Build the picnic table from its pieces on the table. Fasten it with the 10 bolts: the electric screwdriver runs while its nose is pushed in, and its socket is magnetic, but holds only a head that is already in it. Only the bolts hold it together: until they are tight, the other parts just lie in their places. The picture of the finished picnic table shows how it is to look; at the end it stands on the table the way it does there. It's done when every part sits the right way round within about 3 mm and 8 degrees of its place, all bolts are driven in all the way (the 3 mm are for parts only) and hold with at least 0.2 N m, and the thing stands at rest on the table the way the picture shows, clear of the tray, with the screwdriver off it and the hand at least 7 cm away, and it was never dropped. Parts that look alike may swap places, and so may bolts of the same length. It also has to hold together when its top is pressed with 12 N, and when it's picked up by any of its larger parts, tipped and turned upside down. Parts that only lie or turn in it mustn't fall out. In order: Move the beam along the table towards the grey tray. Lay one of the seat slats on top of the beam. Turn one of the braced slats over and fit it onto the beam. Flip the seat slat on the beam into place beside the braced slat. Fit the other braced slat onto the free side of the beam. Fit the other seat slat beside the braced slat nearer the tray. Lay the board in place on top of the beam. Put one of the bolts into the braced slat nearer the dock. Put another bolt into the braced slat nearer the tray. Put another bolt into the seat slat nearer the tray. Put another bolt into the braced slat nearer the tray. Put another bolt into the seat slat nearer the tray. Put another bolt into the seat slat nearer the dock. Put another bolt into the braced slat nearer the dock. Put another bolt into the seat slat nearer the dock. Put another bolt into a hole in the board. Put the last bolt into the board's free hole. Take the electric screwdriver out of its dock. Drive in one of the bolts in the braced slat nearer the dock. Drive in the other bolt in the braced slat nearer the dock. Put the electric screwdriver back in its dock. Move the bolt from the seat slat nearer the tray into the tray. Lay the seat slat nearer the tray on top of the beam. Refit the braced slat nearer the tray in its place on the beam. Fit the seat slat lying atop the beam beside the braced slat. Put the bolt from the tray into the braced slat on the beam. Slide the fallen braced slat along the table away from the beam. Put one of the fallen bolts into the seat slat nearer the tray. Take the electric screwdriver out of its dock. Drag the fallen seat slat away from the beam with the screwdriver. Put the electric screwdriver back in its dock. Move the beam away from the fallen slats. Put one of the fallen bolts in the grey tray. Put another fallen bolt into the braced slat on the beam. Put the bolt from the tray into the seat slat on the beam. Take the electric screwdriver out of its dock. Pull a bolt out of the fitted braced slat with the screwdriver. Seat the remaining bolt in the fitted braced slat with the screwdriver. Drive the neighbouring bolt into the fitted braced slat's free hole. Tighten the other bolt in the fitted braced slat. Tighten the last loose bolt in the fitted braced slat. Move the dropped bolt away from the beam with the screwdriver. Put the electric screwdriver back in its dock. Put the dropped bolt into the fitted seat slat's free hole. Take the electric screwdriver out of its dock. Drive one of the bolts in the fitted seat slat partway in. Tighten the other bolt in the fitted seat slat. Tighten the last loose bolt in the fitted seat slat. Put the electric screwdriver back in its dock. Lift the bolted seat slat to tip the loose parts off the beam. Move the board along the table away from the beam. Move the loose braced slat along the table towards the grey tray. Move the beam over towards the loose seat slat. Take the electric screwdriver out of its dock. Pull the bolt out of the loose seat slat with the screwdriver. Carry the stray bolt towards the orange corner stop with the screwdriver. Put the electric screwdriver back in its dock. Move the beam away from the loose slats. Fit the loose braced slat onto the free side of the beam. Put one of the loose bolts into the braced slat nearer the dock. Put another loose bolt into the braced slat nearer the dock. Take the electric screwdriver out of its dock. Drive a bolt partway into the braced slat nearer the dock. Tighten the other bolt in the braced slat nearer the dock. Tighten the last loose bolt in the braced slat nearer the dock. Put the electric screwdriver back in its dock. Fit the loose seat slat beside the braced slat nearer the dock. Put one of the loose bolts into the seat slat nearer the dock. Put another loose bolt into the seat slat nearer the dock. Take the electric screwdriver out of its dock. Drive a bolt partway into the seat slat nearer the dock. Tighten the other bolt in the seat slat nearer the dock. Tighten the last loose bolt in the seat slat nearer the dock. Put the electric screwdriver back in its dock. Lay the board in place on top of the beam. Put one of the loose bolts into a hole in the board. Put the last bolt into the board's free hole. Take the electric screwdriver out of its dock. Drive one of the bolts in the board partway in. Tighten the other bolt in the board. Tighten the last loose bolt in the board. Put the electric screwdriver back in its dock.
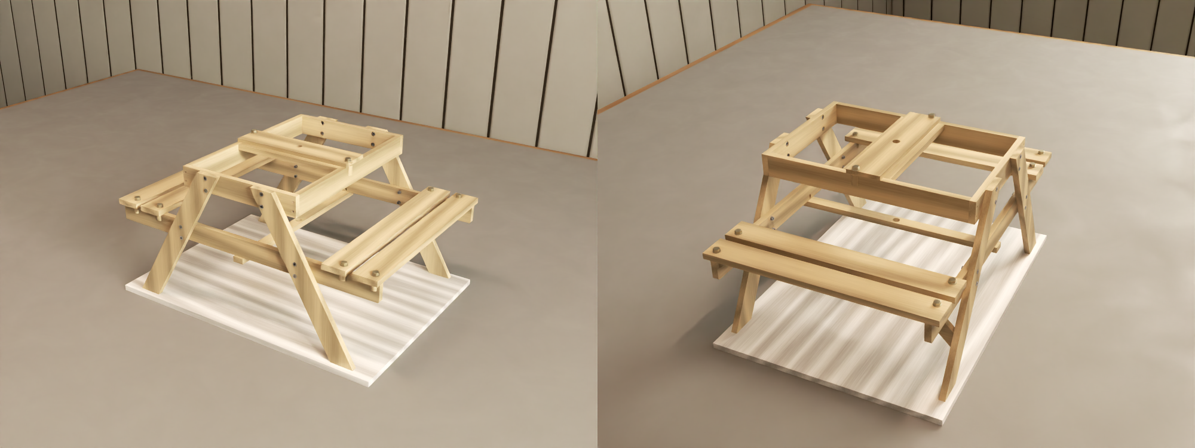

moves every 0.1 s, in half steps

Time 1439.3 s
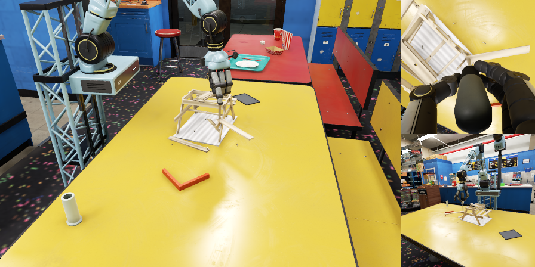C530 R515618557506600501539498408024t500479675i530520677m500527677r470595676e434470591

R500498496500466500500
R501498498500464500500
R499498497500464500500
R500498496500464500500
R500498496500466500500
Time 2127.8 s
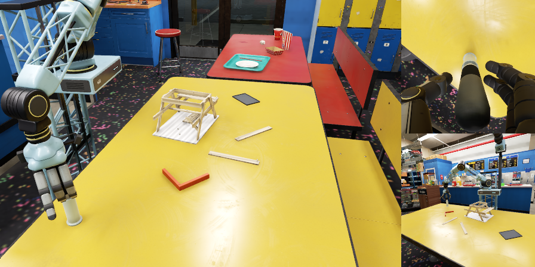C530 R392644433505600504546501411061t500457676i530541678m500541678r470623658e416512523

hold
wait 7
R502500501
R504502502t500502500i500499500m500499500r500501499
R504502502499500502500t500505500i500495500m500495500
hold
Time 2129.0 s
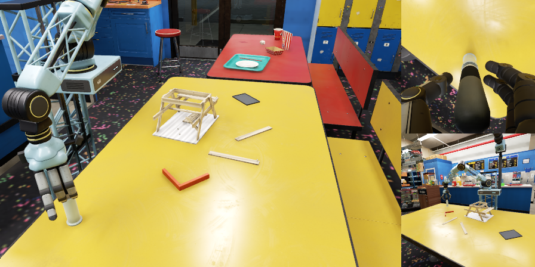C530 R393645433505600504546501411059t500458676i530540678m500540678r470623659e417512523

Rt500505500i500495500m500495500
Rt500505500i500495500m500495500r500502498
Rt500506500i500495500m500495500
Rt500506500i500495500m500495500
Rt500506500i500495500m500495500
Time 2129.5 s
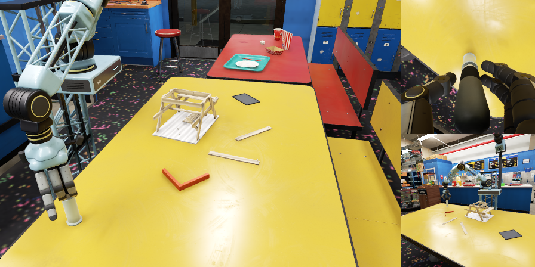C530 R393645433505600504546501411044t500465676i530532678m500533678r470622660e417512524

Rt500506500i500495500m500495500
Rt500506500i500495500m500495500
Rt500506500i500495500m500495500
Rt500506500i500495500m500499500
Rt500506500i500495500m500501500
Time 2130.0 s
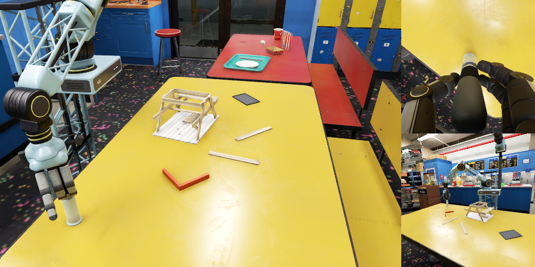C530 R393645433505600504546501411031t500473676i530526678m500527678r470622660e417512524

Rt500506500i500495500
Rt500501500i500495500
Ri500499500
Rt500510497i500494498m500492498r500501499
Rt500520492i500487495m500484495r500498502
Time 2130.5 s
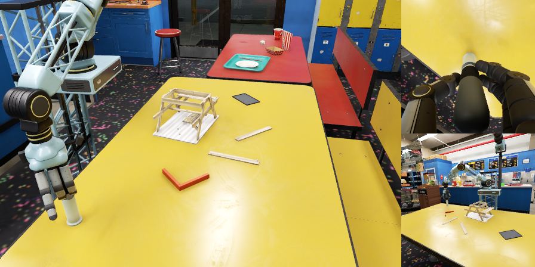C530 R393645433505600504546501411029t500476676i530521678m500528678r470622660e417512524

Rt500528487i500480492m500478493r500494505
Rt500526488r500492506
Ri500480492m500478492r500492506
Rr500494504
Rr500498501
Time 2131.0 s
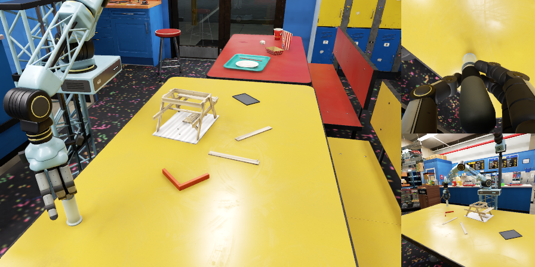C530 R393645433505600504546501411025t500480675i530520678m500528678r470610669e417512524

hold
Rr500502498
hold
hold
Rr500505497
hold
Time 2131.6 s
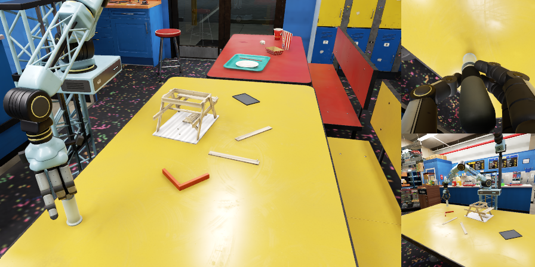C530 R393645433504600504546501411025t500480675i530520678m500528678r470604673e417512524

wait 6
Rt500524489
R500496500
R500492500
R502484501
R502472501
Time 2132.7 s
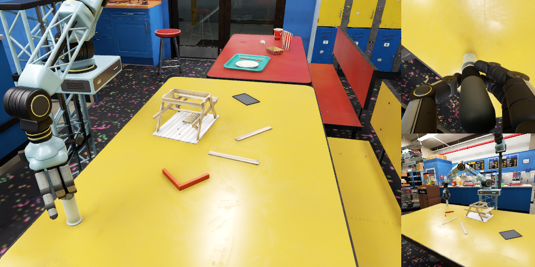C530 R393643433504600504546501411025t500480675i530520678m500528678r470607671e417512524

R500456500
R498440499e497476519
R498428499
R501420498
R501416503
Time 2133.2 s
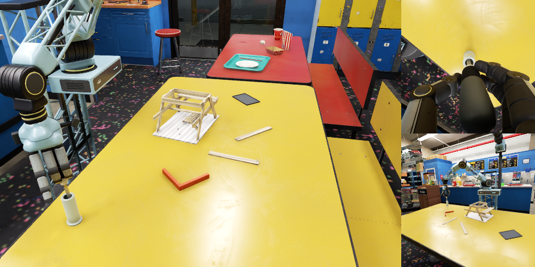C530 R393630433505600504546501411025t500480675i530520678m500528678r470607671e415504530

R507422513e495464534
R513436530500498500500m500477492
R521450550500496500500
R527462569500494500500
R532472585500494500500e510452575
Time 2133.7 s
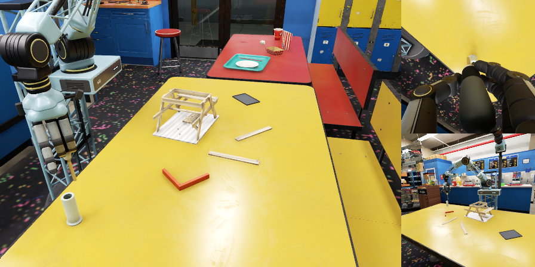C530 R397613441505600503548500412025t500480675i530520678m500528678r470607671e415492543

R535478591500494500500
R538482595502494501500
R535484596502492501500
R535484596502492501500
R535484596502494501500e488460582
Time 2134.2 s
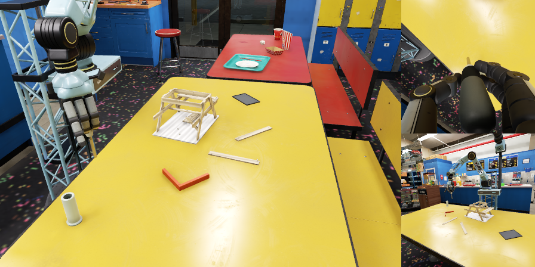C530 R407608469504600503554500416025t500480675i530520678m500527678r470607671e413479566

R536484594500494500500
R538486595500492500500
R538484595502492501500
R536486594502492501500e468470573
R535488591502492501500
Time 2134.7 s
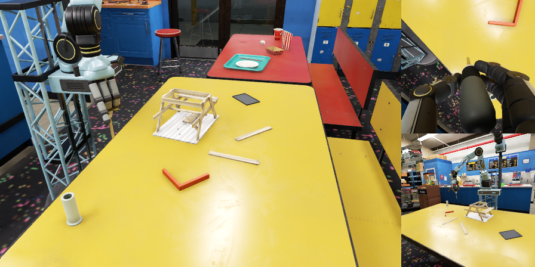C530 R416604492504600502559500419025t500480675i530520678m500527678r470607671e405469587

R534490589502494501500
R531490587502494501500t500524490e433468546
R531490587500494500500i500480492e408466528
R533488590500494500500e402470522
R537488592500492500500
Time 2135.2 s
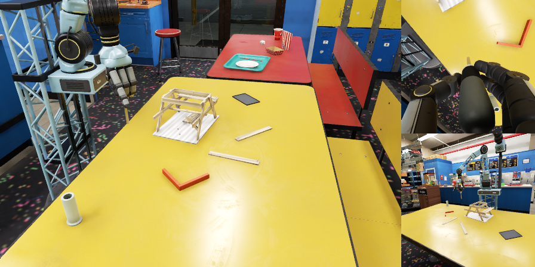C530 R425602519503600502564500423024t500480675i530520678m500527678r470607671e385460599

R541492597502492501500
R540494599502492501500
R537494597500492500500
R535496596500494500500
R535496596503494499500
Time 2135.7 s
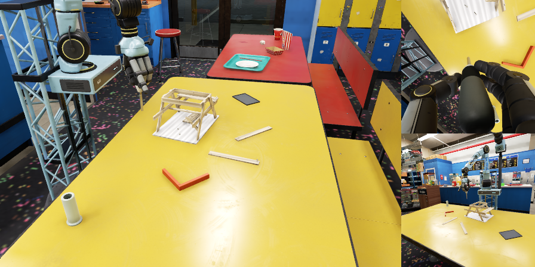C530 R435601542501600501569500428024t500480675i530520678m500527678r470607671e368457602

R538496598503492499500
R537494597500492500500
R536494594500492500500
R537496592503492499500
R537500592503494499500
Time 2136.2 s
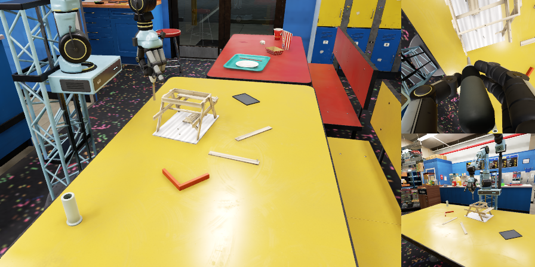C530 R445600571501600500574500433024t500480675i530520678m500527678r470607671e362457602

R536500594502494501500
R536498594502492501500
R536496594501492498500
R533498595501494498500
R533500595502494501500
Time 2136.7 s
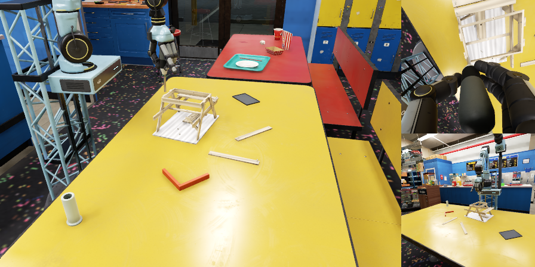C530 R455601597500600499578499438024t500480675i530520678m500527678r470607671e367457607

R536504594502492501500
R536504594503492499500
R533504590503492499500
R533510586500494500500
R532520581500494500500e543512548
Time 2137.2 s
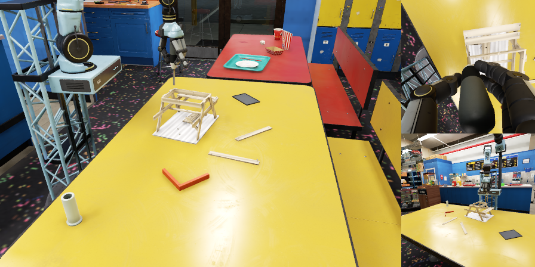C530 R464603621499600499582500443024t500480675i530520678m500527678r470607671e376459616

R524534561
R516546538503498499500
R511548517
R504542505t500523490
R499528497
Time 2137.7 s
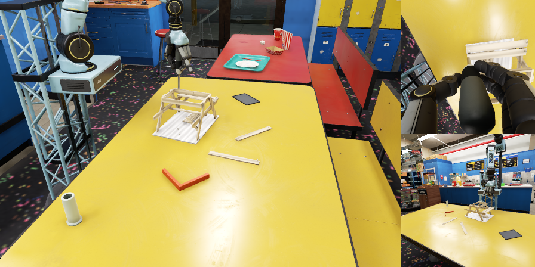C530 R468613631499600499584500445024t500480675i530520678m500527678r470607671e388462626

R499512497
R501504498
hold
hold
hold
hold
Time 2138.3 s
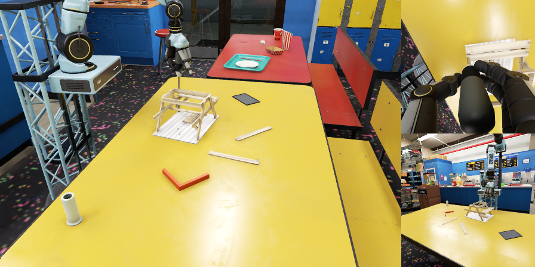C530 R468616631499600500583500445024t500480675i530520677m500527678r470607671e389463627

hold
hold
hold
hold
hold
hold
hold
hold
hold
hold
hold
hold
hold
hold
hold
Ri500480491
hold
hold
hold
Ri500480492
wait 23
R500496500499500497500
R498496504498498495500
